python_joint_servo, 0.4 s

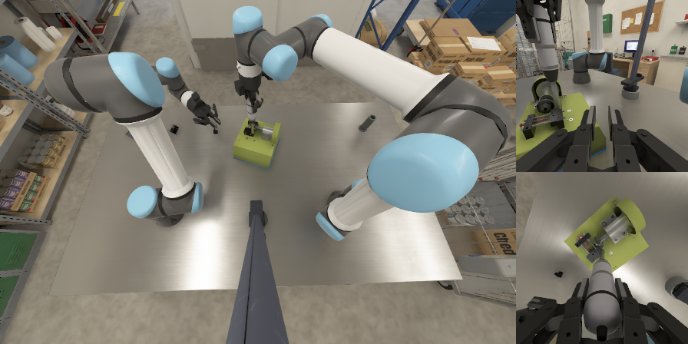R joints 37 6 89 95 90 -84, 410 7 311, 0 0 -100, -86 -50 0, 34. L joints -7 26 99 41 52 4, 419 179 202, -71 -70 -8, -71 71 0, 17. Camera -102 -2 840, 39 -1 -92, -3 -100 0
right.servo_j([0.639, 0.106, 1.554, 1.662, 1.573, -1.457])
right.gripper.move(0.034)
left.servo_j([-0.119, 0.453, 1.727, 0.711, 0.908, 0.065])
left.gripper.move(0.017)

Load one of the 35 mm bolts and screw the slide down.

right.servo_j([0.639, 0.103, 1.545, 1.651, 1.570, -1.457])
right.gripper.move(0.025)
